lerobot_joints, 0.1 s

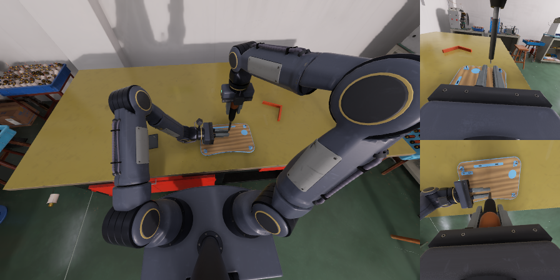R joints -35 21 -19 94 -13 72 21, 439 -139 271, 1 0 -100, 0 -100 0, 34. L joints -8 68 -1 100 92 64 14, 439 -129 103, 0 -100 -9, -100 0 1, 12. Torso joints 480. Base. Camera 41 -7 718, 51 -4 -86, -9 -100 0
{"right_j1.pos": -34.6, "right_j2.pos": 20.7, "right_j3.pos": -19.1, "right_j4.pos": 94.4, "right_j5.pos": -13.3, "right_j6.pos": 71.8, "right_j7.pos": 21.1, "right_grip.pos": 31, "left_j1.pos": -8.4, "left_j2.pos": 67.5, "left_j3.pos": -0.8, "left_j4.pos": 99.8, "left_j5.pos": 92.0, "left_j6.pos": 64.4, "left_j7.pos": 14.2, "left_grip.pos": 11, "t1.pos": 479.9, "forward.pos": 0.0, "left.pos": 0.0, "turn_left.pos": 0.0}

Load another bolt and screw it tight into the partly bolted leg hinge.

{"right_j1.pos": -35.3, "right_j2.pos": 20.7, "right_j3.pos": -18.8, "right_j4.pos": 94.3, "right_j5.pos": -13.3, "right_j6.pos": 72.3, "right_j7.pos": 22.1, "right_grip.pos": 22, "left_j1.pos": -9.0, "left_j2.pos": 66.7, "left_j3.pos": -3.5, "left_j4.pos": 99.4, "left_j5.pos": 89.8, "left_j6.pos": 65.2, "left_j7.pos": 16.1, "left_grip.pos": 8, "t1.pos": 480.8, "forward.pos": 0.0, "left.pos": 0.1, "turn_left.pos": 0.0}
